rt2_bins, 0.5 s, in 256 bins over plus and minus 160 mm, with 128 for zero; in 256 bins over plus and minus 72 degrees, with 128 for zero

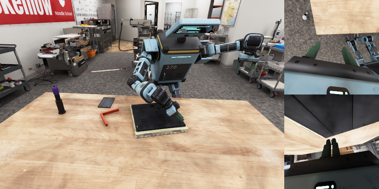R 655 -182 64, 18 67 -72, -97 26 0, 6. L 440 371 257, 0 0 -100, -50 -86 0, 71. Base. Camera 1292 -552 594, -87 17 -47, 19 98 1

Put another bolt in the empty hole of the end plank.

0 128 128 125 128 128 128 255 128 128 128 128 128 128 90 128 128 128
